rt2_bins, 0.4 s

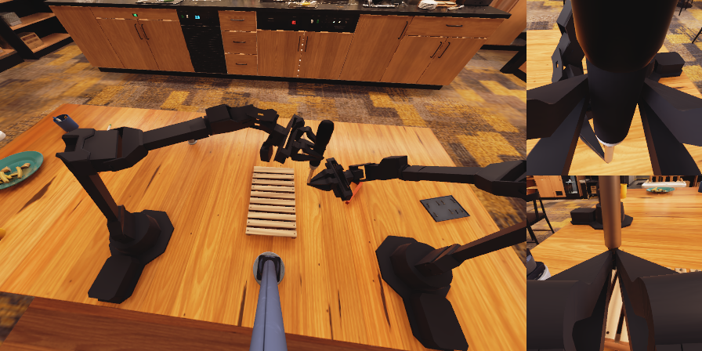R 243 -111 180, -26 96 -12, 96 26 0, 2. L 240 -102 324, -20 -92 -34, -98 21 0, 29. Camera -87 8 659, 58 6 -81, 11 -99 0

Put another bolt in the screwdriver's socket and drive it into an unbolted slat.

0 129 129 133 131 128 128 255 128 129 128 128 127 128 160
